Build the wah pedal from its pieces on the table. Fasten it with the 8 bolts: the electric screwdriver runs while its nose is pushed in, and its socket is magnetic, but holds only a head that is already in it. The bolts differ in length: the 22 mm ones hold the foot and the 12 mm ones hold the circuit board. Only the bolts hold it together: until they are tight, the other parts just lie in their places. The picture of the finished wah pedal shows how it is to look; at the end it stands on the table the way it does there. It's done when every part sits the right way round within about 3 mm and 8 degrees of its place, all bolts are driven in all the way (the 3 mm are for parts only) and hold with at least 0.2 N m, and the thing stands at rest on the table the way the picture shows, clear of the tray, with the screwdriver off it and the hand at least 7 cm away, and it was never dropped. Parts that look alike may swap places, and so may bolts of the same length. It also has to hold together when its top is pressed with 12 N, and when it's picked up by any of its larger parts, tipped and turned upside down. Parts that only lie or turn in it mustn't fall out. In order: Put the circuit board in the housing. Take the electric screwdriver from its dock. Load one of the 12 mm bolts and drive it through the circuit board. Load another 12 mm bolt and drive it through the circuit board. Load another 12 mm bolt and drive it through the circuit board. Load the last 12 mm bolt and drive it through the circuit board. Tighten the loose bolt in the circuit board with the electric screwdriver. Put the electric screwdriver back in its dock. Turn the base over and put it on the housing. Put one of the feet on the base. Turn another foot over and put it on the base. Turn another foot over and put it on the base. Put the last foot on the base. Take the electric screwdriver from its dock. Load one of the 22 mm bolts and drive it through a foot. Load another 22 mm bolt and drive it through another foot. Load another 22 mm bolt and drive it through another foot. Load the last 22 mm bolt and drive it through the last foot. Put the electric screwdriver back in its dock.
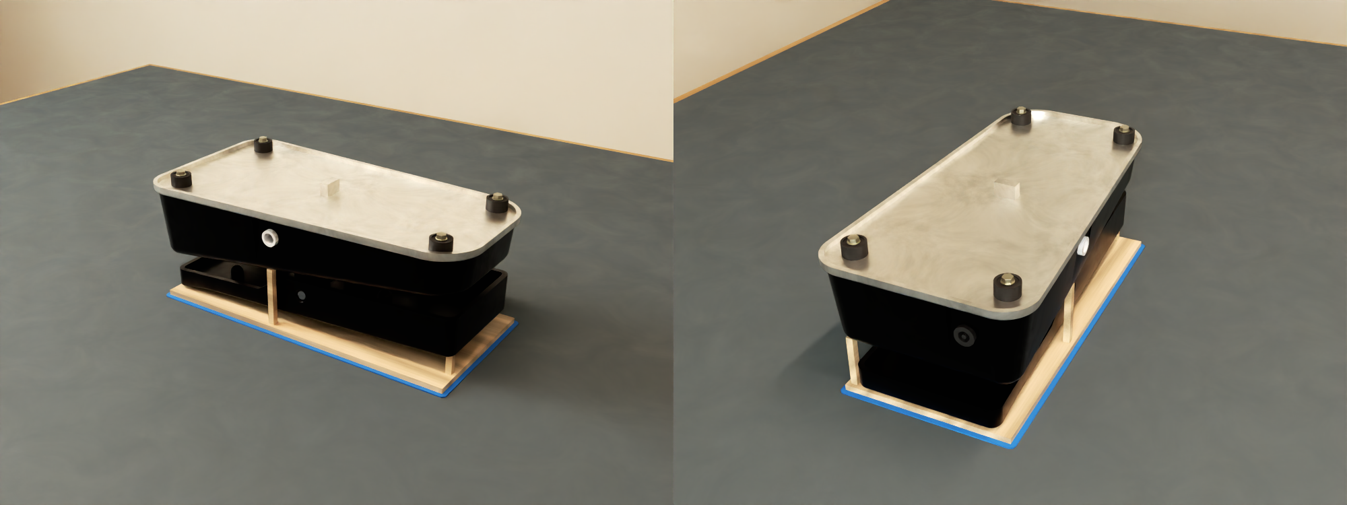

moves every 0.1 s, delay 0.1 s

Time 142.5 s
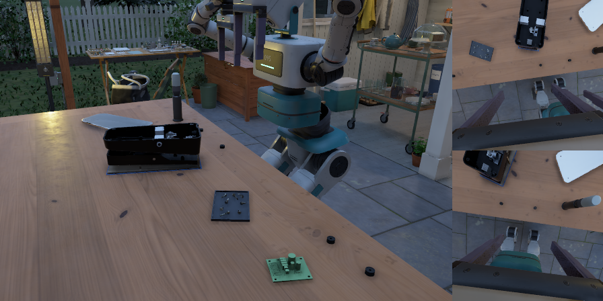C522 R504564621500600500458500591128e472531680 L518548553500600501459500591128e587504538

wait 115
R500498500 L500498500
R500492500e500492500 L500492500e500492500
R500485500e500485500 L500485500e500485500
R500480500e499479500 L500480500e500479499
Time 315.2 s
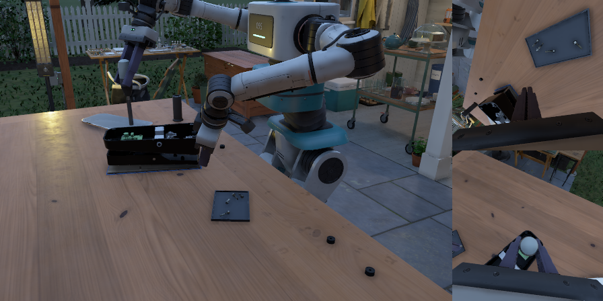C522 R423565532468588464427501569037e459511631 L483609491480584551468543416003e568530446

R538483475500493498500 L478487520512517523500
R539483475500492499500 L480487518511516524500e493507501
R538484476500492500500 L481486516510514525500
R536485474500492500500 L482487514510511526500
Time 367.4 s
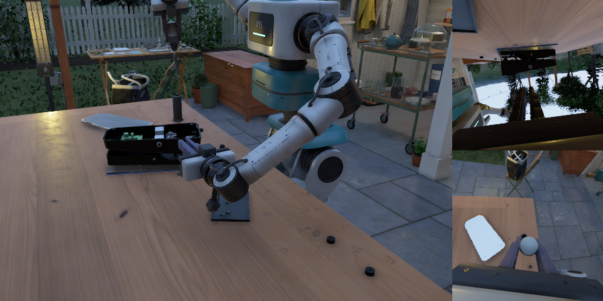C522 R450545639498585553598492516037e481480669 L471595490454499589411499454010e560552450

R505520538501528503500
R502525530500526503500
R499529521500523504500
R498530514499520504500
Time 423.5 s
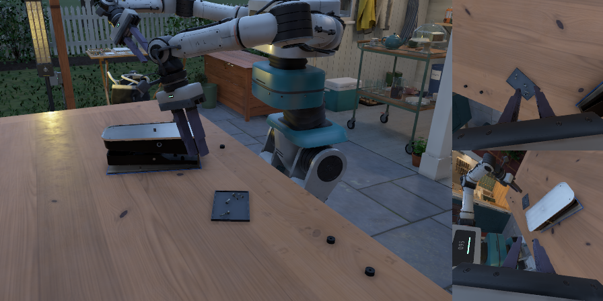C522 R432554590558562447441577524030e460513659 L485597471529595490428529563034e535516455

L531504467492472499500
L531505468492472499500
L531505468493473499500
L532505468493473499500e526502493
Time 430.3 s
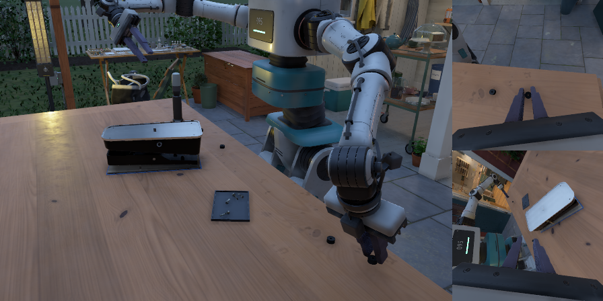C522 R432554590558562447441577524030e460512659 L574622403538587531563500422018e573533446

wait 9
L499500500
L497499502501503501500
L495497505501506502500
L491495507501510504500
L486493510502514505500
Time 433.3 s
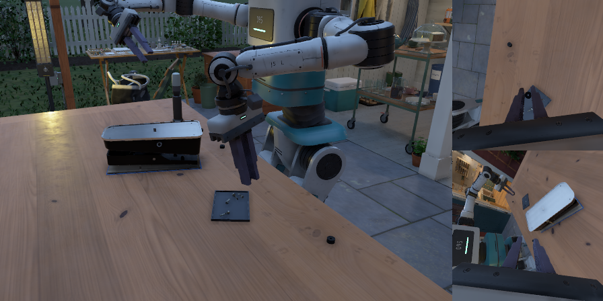C522 R432554590558562447441577524030e460512659 L512604451521598500425516436018e571526446

L457490536502522505500e463487503
Re500504500 L459493536501522505500
L457492536501522505500e461489508
L459494535501521504500
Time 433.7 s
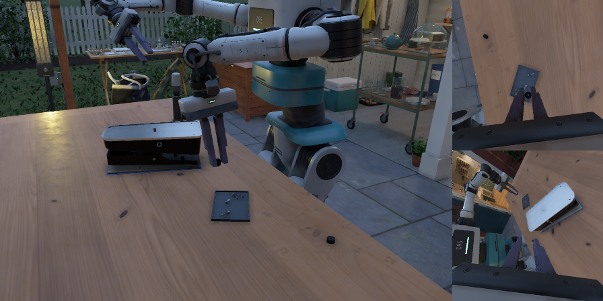C522 R432554590558562447441577524030e460511659 L493599466514599496407511465018e555522448

L458492534501521505500
L460494534501522505500
L461493535500522506500e467493516
L461494537500522506500
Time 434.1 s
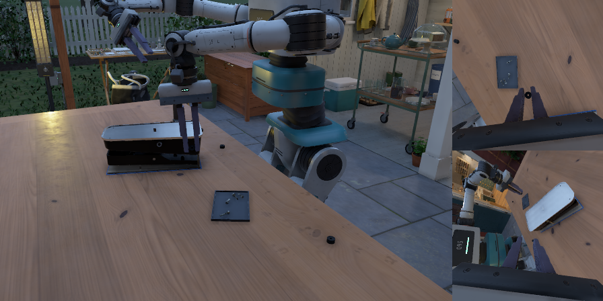C522 R432554590558562447441577524030e460512659 L473596484505600494400505501018e534519455

L458495537499522506500
L456496536499522505500
L457496535499522506500
L459495534498523506500e472496524
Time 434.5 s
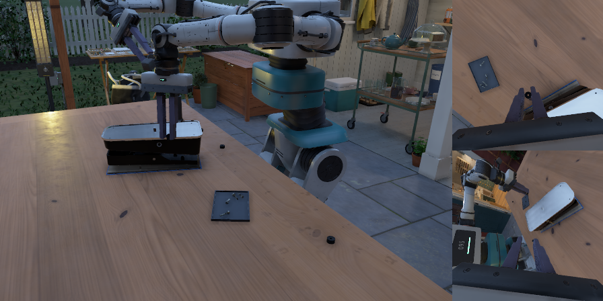C522 R432554590558562447441577524030e460513659 L458594498496600492405499530018e522518463

L459493536497524507500
L458493538497524507500
L459495538497525507500
L460496538496525508500
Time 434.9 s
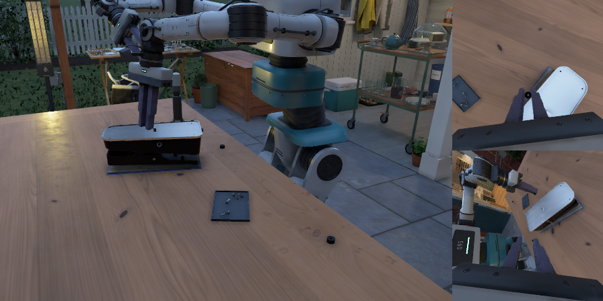C522 R432554590558562447441577524030e460512659 L440592514484598492422493562018e510517475

L460498537495526509500e481500529
L461500534494526509500
L463501532494526509500
L466503531493526509500
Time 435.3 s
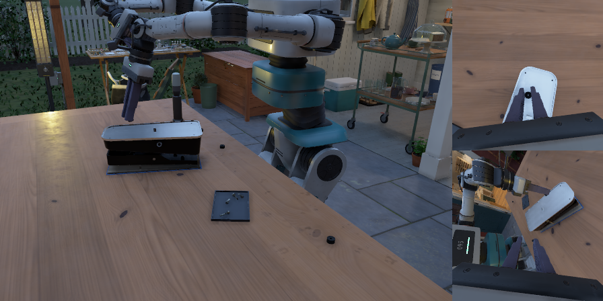C522 R432554590558562447441577524030e460512659 L420591532469595494457491590018e499519491

L470505528493524510500
L475508523494522509500
L481510516495517507500
L487511510496512505500e497505507
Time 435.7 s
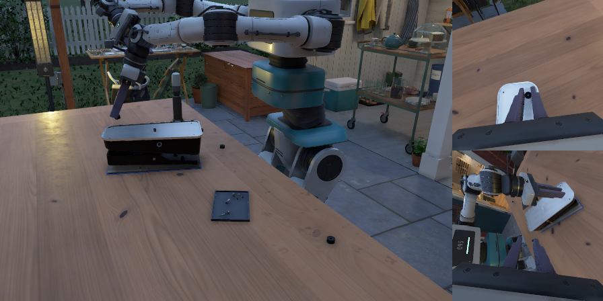C522 R432554590558562447441577524030e460512659 L409593543457590498488497599018e496522497

Re500501499 L493512506497508504500
L497512502498504502500e499505502
Re500502500 L499509500
L499501500
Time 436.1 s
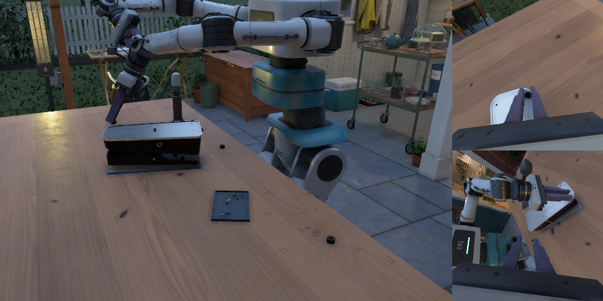C522 R432554590559562447441577524030e460512659 L406598546452588499502502600018e496526500

hold
hold
hold
hold
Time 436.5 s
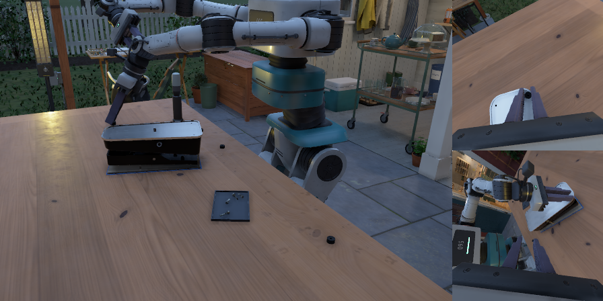C522 R432554590558562447441577524030e460512659 L405599546452588499502502600018e495526500

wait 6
L500501500
L500503499
L500505499500500501500
L501506498
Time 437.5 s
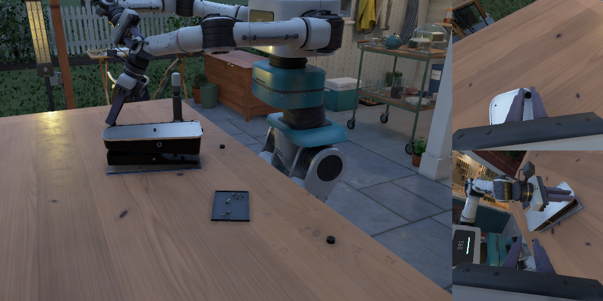C522 R432554590558562447441577524030e460512659 L405600546452588499501502600018e495526500

L501505499
L500504499
hold
hold
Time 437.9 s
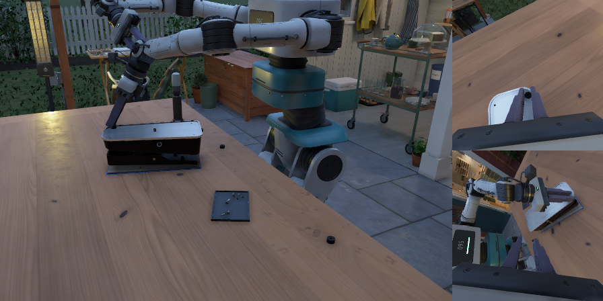C522 R432554590558562447441577524030e460512659 L406601546451587499501502600018e496527499

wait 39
L500501500500500500515
L500501500500500500510
hold
hold
hold
hold
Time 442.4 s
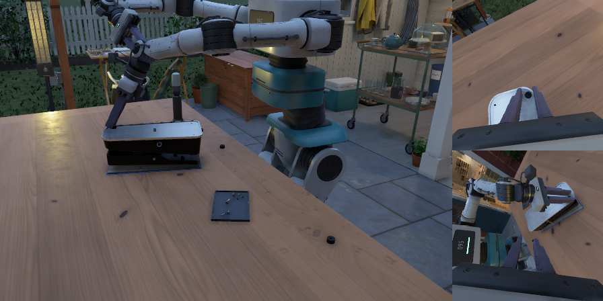C522 R432554590558562447441577524030e460512659 L406602546451587499501502600027e496527499

L500500500
L500499500
L500497500
L500493500e500493500
L500490499
L501486495
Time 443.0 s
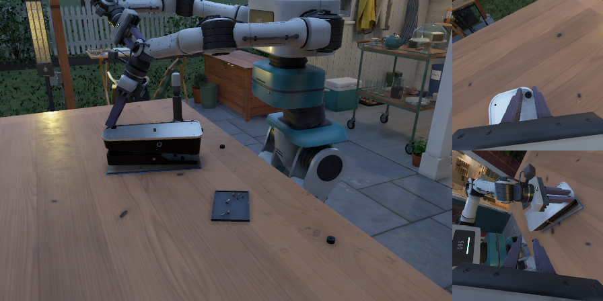C522 R432554590559562447441577524030e460512659 L406600546451587499501502600028e496526499

L503484489
L504482481
L507483474
L510485467e515489472
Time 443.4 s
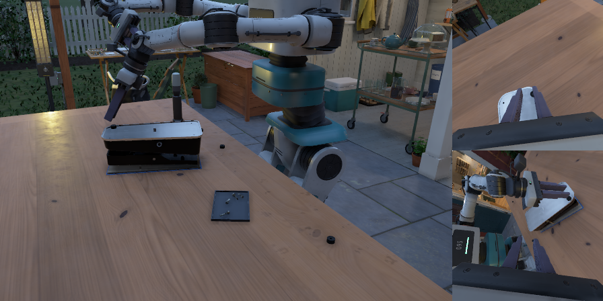C522 R432554590559562447441577524030e460512659 L407593539451587499501502600028e499521491

L512487462
L513489458
L514491457
L515494458e523495471
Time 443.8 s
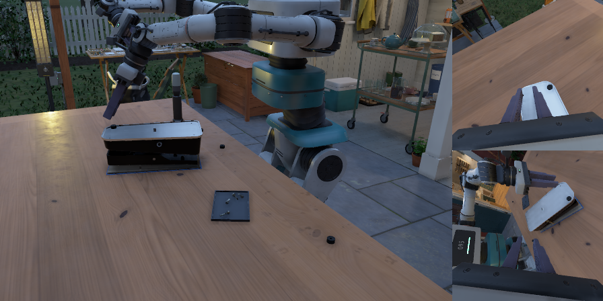C522 R432554590558562447441577524030e460512659 L412587525451587499501502600028e505519481

L514495461
L513496465
L511497470
L507498481
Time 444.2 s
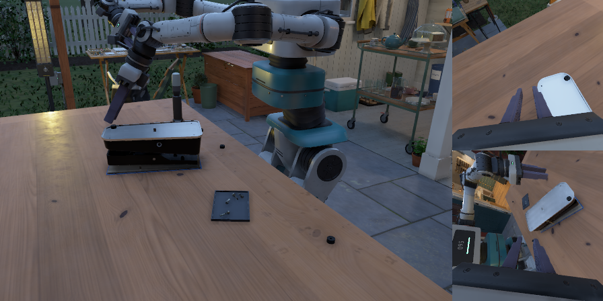C522 R432554590558562447441577524030e460512659 L418585508451587499502502600028e515518469

L502499493
hold
hold
L500500500
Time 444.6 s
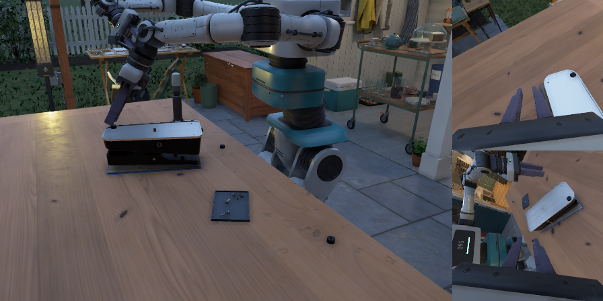C522 R432554590558562447441577524030e460512659 L419584503451587499502502600028e518518466

hold
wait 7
L501500499 B498500503
R500500495500499500500 L503500495 B490500513
R501500487500497501500 L509500486500498500500 B482500525
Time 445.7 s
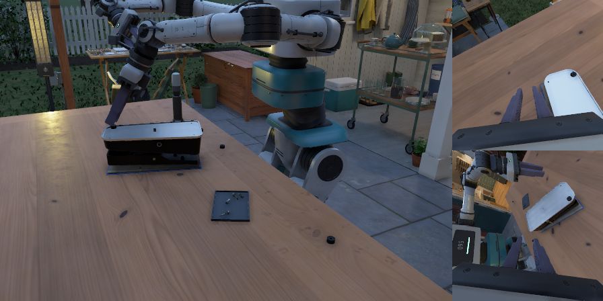C522 R432554589559561448441577524030e460512659 L421585502451587499501502600028e519518466

R503499482500496501500 L513499481500496500500 B480499527
B487500517
R498501506500501500500 L495501506500501500500e496496503
R495502516500503499500 L487502517500503499500
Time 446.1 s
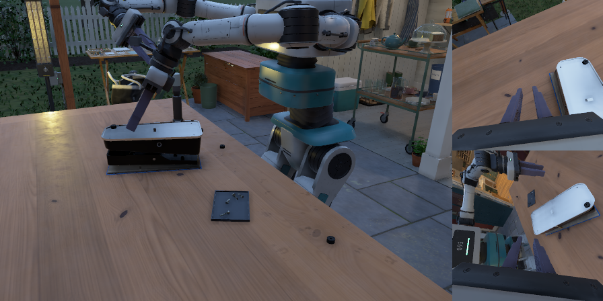C522 R440554578563562454438576518030e461513648 L437584490451587494491501600028e537518463

R497500515500503500500 L489500516500503499500
R500499508500502500500 L495500508500502500500
R501499502
hold
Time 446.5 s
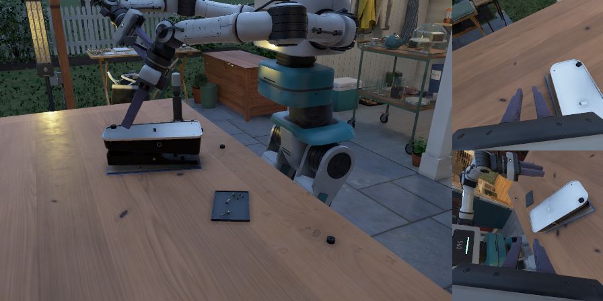C522 R439554583562562451439577520030e462512654 L432584495451587496495502600028e533517466

hold
hold
hold
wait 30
R501501501
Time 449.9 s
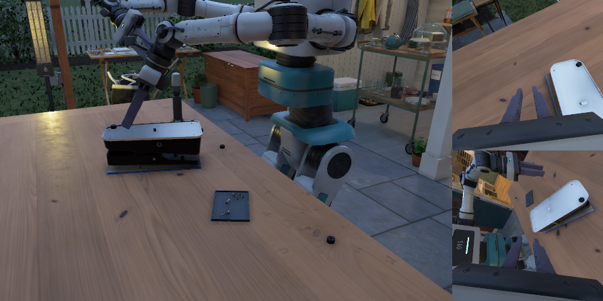C522 R439554583562562452439577520030e462512654 L432584495451587496495502600028e533517466

R503505503498497501500
R506511505496494503504
R510518507493491504500
R514525511491488506500
